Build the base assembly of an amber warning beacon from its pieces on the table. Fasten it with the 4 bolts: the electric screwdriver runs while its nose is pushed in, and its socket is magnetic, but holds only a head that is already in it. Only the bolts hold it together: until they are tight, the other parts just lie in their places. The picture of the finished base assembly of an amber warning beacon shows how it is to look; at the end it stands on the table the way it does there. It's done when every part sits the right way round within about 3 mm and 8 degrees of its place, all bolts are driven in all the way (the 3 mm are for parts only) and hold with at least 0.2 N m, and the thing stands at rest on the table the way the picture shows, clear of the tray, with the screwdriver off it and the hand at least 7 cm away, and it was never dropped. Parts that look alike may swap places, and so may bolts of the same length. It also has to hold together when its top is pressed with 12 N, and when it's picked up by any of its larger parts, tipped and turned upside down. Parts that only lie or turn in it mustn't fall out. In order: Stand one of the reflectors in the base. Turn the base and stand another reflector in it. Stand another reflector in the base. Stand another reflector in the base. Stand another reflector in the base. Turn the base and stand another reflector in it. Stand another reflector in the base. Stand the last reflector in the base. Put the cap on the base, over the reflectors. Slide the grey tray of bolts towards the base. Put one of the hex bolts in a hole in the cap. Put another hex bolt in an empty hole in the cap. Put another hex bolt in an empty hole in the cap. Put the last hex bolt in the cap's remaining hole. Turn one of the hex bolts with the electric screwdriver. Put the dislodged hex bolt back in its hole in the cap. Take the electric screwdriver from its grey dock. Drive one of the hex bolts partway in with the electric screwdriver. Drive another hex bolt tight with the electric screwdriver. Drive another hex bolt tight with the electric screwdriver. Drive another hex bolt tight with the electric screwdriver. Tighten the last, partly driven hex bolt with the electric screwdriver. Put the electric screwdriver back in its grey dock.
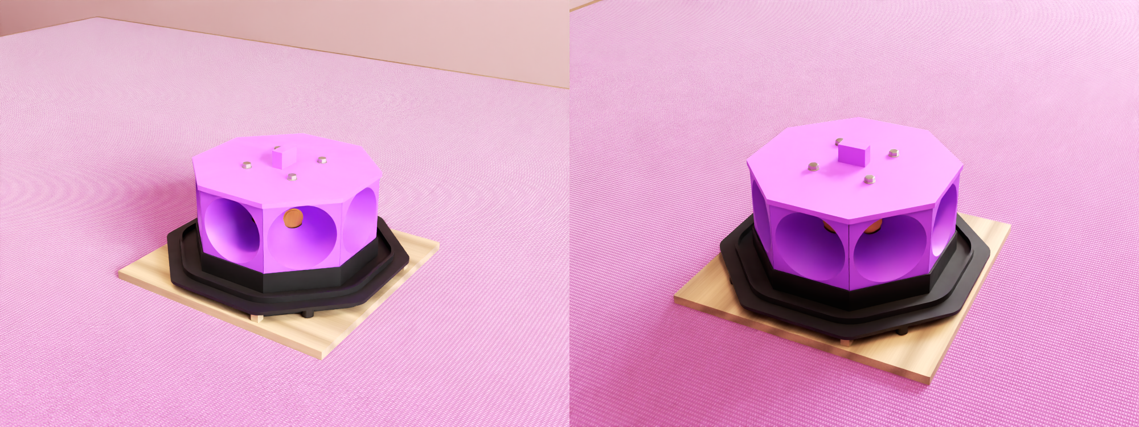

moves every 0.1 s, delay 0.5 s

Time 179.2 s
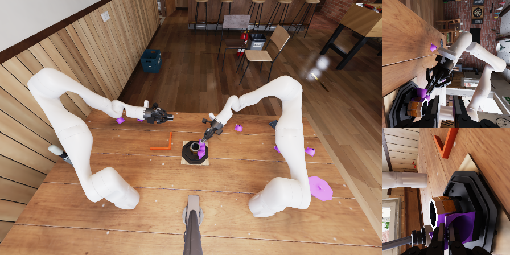C552 R518683371434541437527591531004e604591380 L469656396598517495517402499018e368575366

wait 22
R500500500500500500514
R500500500500500500510
hold
hold
hold
L503501500
R501500501 L507501500
R502499503 L516502499
R505497505 L526504499
R509495508 L535506499
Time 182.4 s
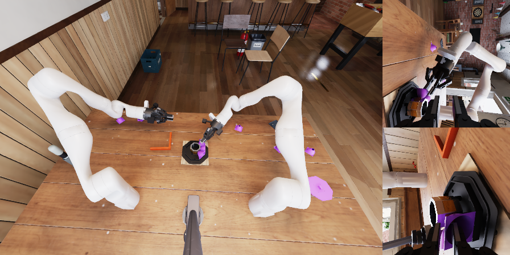C552 R518683370434541437527591531016e604591380 L469656396598517495517402499018e368575365

R514492512500500499509 L538506498
R521492516501501495500 L537507498
R527493519502503490524 L534506499
R534497521503505484500 L528505499
R539500521504508479514 L522504499
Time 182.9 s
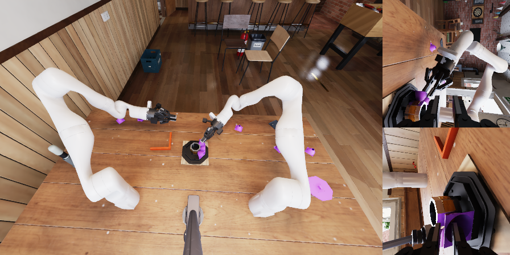C552 R519682372434541437527591531016e604591380 L476657396598517495517401499018e370576368

R542502521506510475500 L516503499
R543503520507511474509 L510502500
R542504520508512474500 L505501500
R543504521509513475500
R543503520510514476500 L500500500
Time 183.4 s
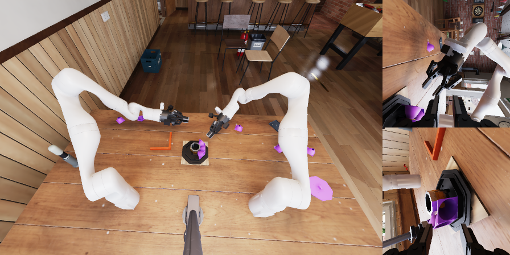C552 R531679380438551441540586532040e606584376 L494660395598517494517401499018e378581376

R545503520510515476500
R544502520511516477500
R544502521513516478500
R542503521513516480504
R538503519513515482500
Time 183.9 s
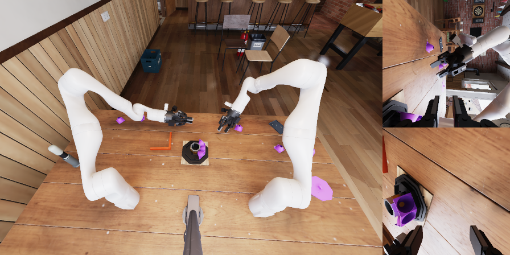C552 R553681391457581461579555527065e599564364 L499661395598517494517401499018e381582378

R531502514511512486500
R520500510508507491497
R510500505504504495500
hold
hold
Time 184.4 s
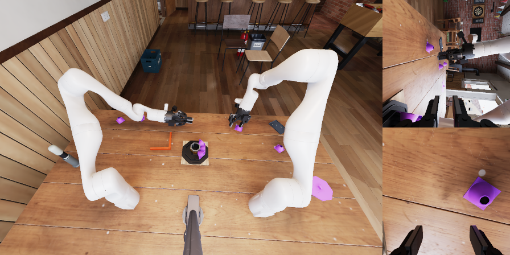C552 R577682402485598487599516507065e590551353 L499661395598517495517401499018e381582378

hold
hold
R500500500
hold
hold
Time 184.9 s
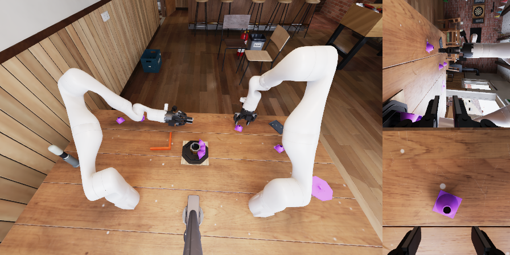C552 R587682406499600500600501494069e584548350 L499661395598517495517401499018e381582378

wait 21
R500501500
R500502501500502500500
R500505502500506500503
R500508504500510500500
R500511505500513499495
R501513505500516499500
R501515505500517500491
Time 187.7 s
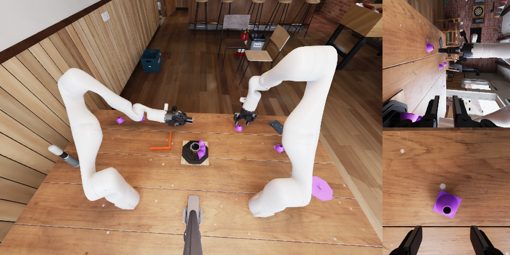C552 R587682406499600500600501495066e584548350 L499661395598517495517402499018e381582378

R501515505500516500500
R501514504501513500500
R500512503501508500500
R501511501500504500500
R500510500500501500503
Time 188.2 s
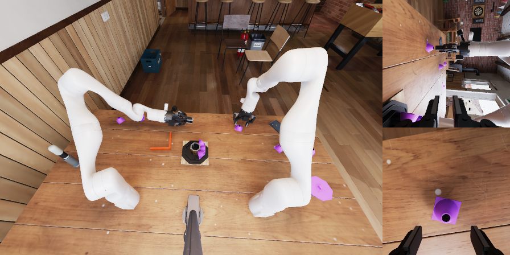C552 R587687408500600500597500475060e581551353 L499661395598517495517402499018e381582378

R500509501
R500509500
R500508499500500500495
R500505500500500500500
R500502501
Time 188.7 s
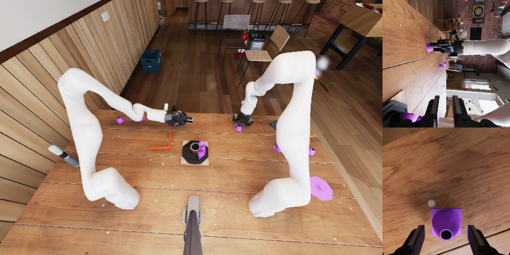C552 R587694410499600500590501456060e580555358 L499661395598517495517402499018e381582378

hold
R500500500500500500484
hold
hold
R500501500500500500491
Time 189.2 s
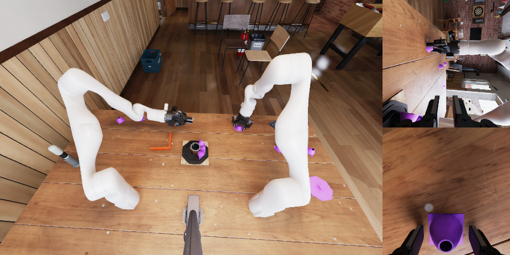C552 R587698410500600500590501456058e580558360 L499661395598517495517402499018e381582378

hold
R501502499
R501502499500500500495
hold
hold
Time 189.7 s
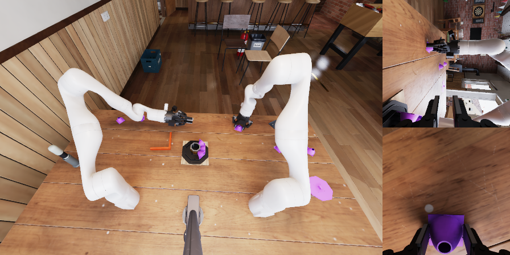C552 R587698410500600500590501456047e580558360 L499661395598517495517402499018e381582378

hold
hold
hold
hold
hold
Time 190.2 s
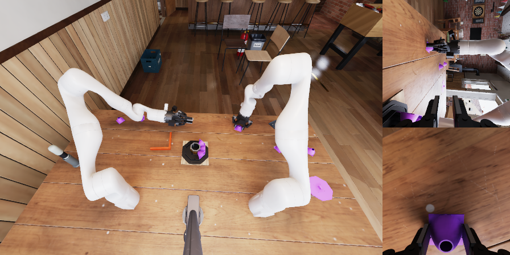C552 R587698410500600501590501456045e580557360 L499661395598517495517402499018e381582378

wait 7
R501501499
R501498499
R501492499
R500482500
R497475500500498501500
R492475498500493504500
R487479497501488508500
R481484496502483512500
R476489494503480514500
R474490494504480514500
R475491494505480514500
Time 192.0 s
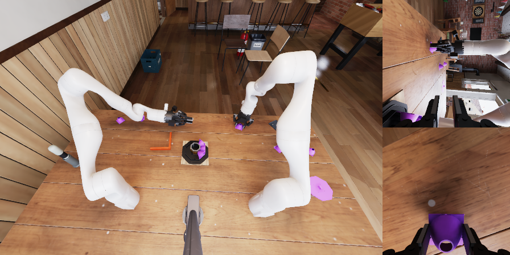C552 R587692410499600501590501457045e580554357 L499661395598517495517401499018e381582378

R475491493506480515500
R476492493507480515500
R476492494508480515500
R475492494509481515500
R475492493510482514500
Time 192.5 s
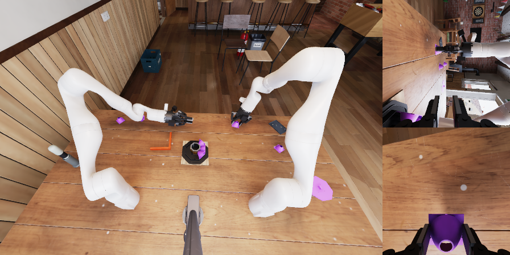C552 R577684408480598502597520487045e593549351 L499661395598517495517401499018e381582378

R476492493511482514500
R476492494512483514500
R476492493513483515500
R475492494514483515500
R475491493515484515500
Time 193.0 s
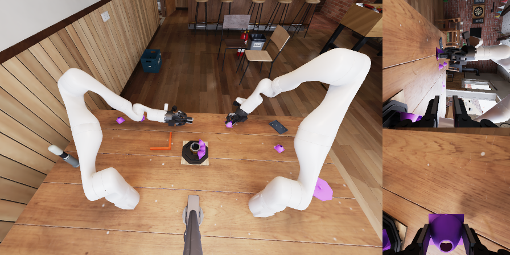C552 R564679404456590503587542526045e609550348 L499661395598517495517402499018e381582378

R474491493516484515500e547536502
R473490493518485515500
R472490492520486516500
R471489492521486517500
R471490492522487517500
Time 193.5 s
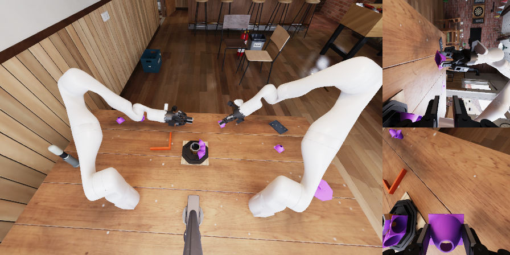C552 R551675401434575504561550561045e628558348 L499661395598517495517402499018e381582378

R471489493522488516500
R472490493522490515500
R472492494520492514500
R473496496515495511500
R473500497510497507500
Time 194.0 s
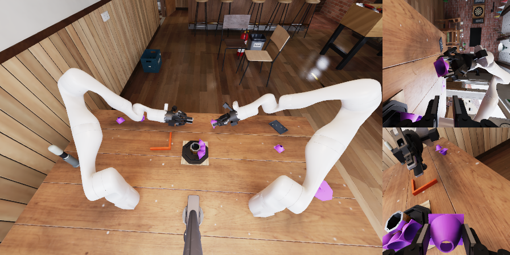C552 R536669397416553505528536589045e650580349 L499661395598517495517402499018e381582378

R475503499
R478504500
R484503501500500500500
R490503500
hold
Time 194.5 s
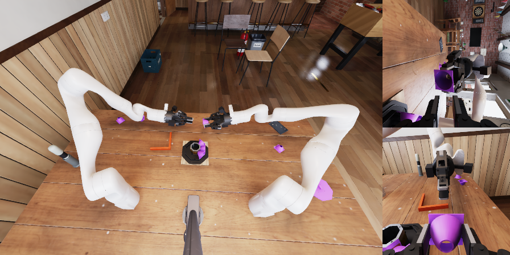C552 R521665394404529505506504600045e661612354 L499661395598517495517402499018e381582378

hold
R500500500
hold
hold
hold
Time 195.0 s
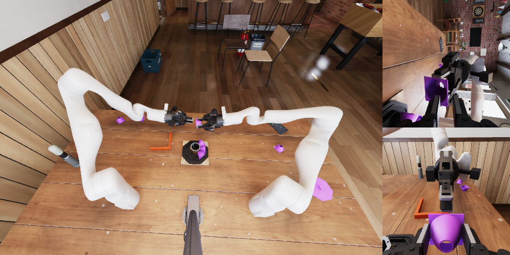C552 R511666394404526505505500600045e656619360 L499661395598517495517402499018e381582378

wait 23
L501500500
L502501500
L506501500
L509502500499500500500
L511502499
L511502499
L510502499
L508502499
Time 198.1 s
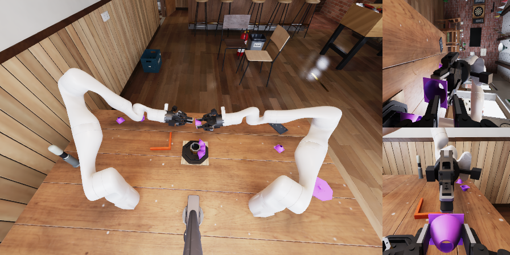C552 R511666394404526505505500600045e656619360 L499661395598517495517402499018e381582378

L506501500
L505500500
hold
hold
L500500500500500500482
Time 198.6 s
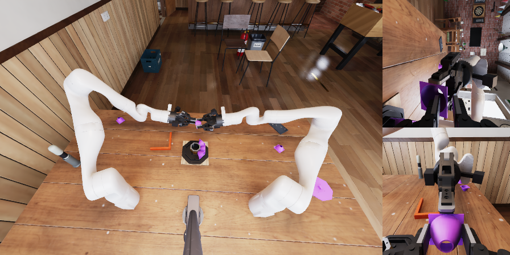C552 R511666394404526505505500600045e656619360 L505662394598517494517401500018e384584380

hold
hold
hold
hold
hold
R499501500500500500500
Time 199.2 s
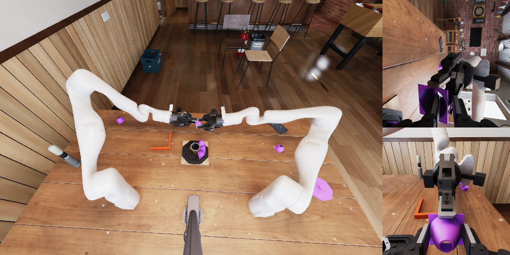C552 R511666394404526505505500600045e656619360 L507662394598517494517401500018e385585381

hold
hold
hold
hold
hold
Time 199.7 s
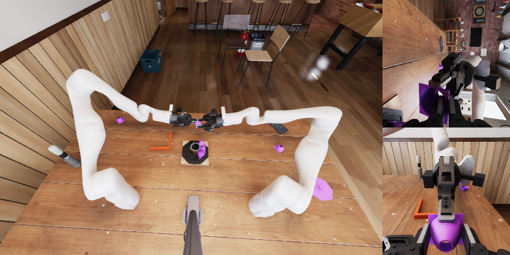C552 R511666394404526505505500600044e656619360 L507662394598517494517402500005e385585381

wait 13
R500501500500500500522
hold
hold
R500499500
R501499500
R504499500
R509498500
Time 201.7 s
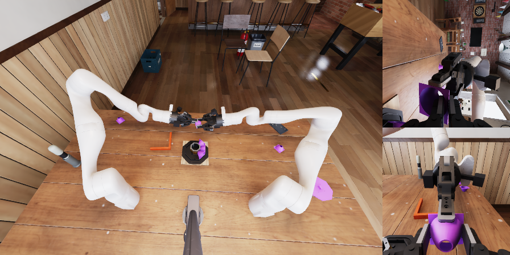C552 R511666394404526505505500600054e656620360 L507662394598517494517401500005e385585381

R516496500
R523495499499500499500 L497500500
R529495498497501498500 L494499499500501500500
R535497496492502496500 L491497498500504501500
R540501493486504492500 L489495494501510503500
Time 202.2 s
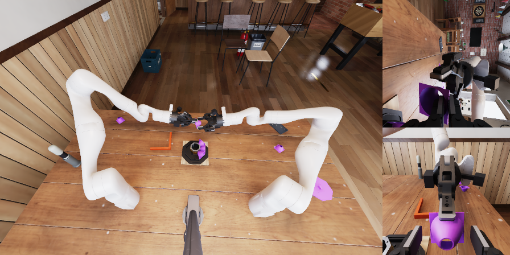C552 R512666394404526505505500600066e657620360 L507662394598517494517401500005e385585381

R543504491482506489500 L487493491503515506500
R544506490480508488500 L486492486504520507500
R545507489479509487500e487435475 L485491484504523507500
R547508488478511486500 L484493482504526508500
R549508488477513485500 L483497483504527508500
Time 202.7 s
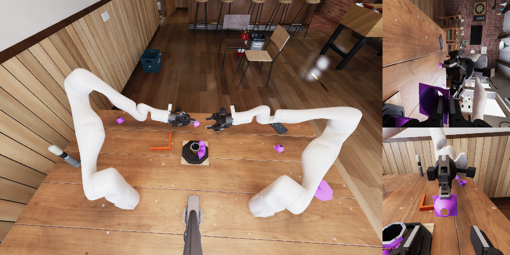C552 R527664393405530505508508599066e664611351 L504661394598518491518402499005e384584380

R550509488478514485500 L484510484503525507500
R550508488479515485500 L486524486502522505500
R550509488480516484500 L491535487501518504500
R550510489480517484500 L495538488500514503500
R550510488481518484500 L500534488500509502500
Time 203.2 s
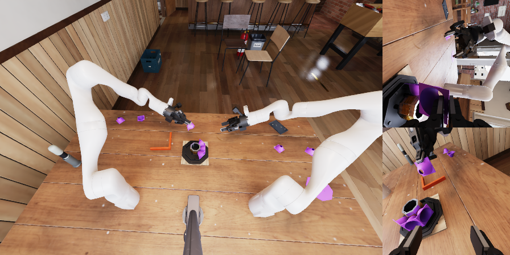C552 R551668387415553505530539587066e661580337 L495657386585532458527405483005e395574378

R551510488483520484500 L505528488501505501500
R550509488485521484500 L509520489
R550508488485521484500 L509515489
R551507488487522484500 L506509493
R551507489488523484500 L504505496
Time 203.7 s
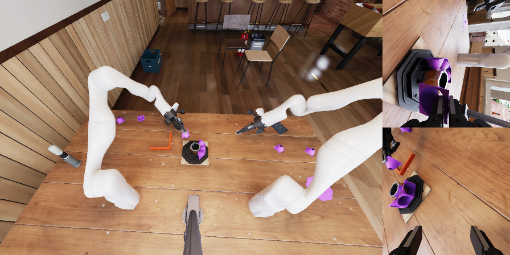C552 R577673380434575504565554554066e646555327 L490672379564539434526408472005e407583386

R552508489489523483500 L502503498
R551508489491523483500
R551507488492524483500
R550507488494524484500
R548507489496523484500
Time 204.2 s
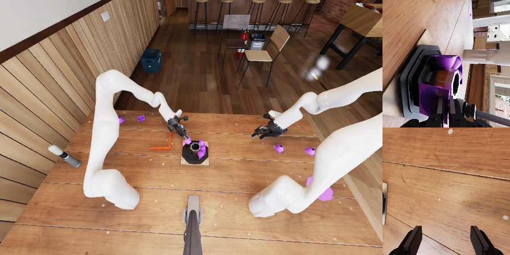C552 R604677374458591503591541509066e631543323 L494680374562540433526408470005e411589389

R543506490497521485500
R530504494498515489500
R518502496498509493500
R507502498
R503501500
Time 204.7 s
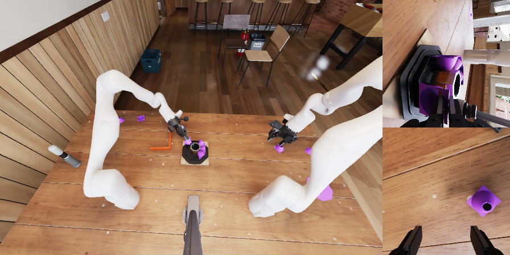C552 R631681367486599502592514463066e620539324 L494681374562540433526408470005e411589389

R500501501
hold
hold
hold
hold
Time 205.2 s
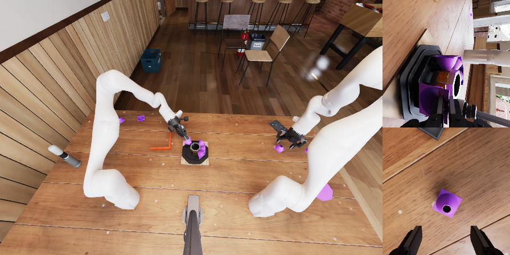C552 R643682364499600500584501445066e616539327 L494681374562540433526408470005e411589389

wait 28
R500500500500500500503 L500500500499500500500
R500501500500498500503 L501500500497499502500
R500501500500496500497 L502501500496498503500
R501503500500491500500 L503502498497499502500
R502504501500487500492 L503503497
R502506501500484500500 L503502497
R501505502500482500500 L502501498
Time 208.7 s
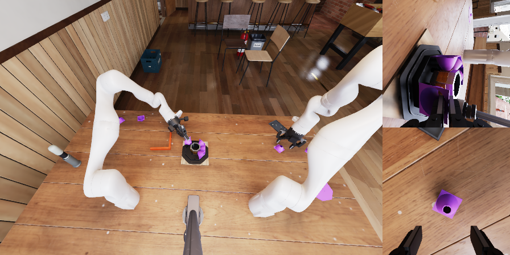C552 R643682365500600500584500446066e615539327 L494681374562539433526408471005e411589389

R502506502500481500500 L501501499
R501505503501481500500 L501501499
R502506502500482500500 L501501499
R501505502500482500503 L501500498
R502506502500481500503 L501500499
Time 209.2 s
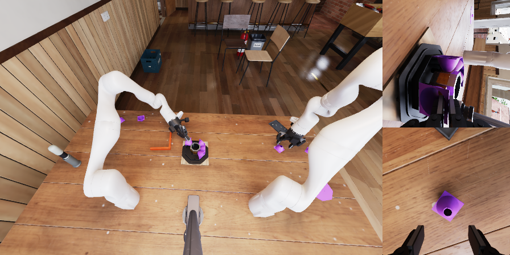C552 R643684365500600500592500462061e618540327 L495682373562538432529408475005e413590390

R502505502500481500496
R501506502500482500500 L501501500
R502505502500482500500
R501506501500482500500 L500502499
R501506502500482500500 L500502499
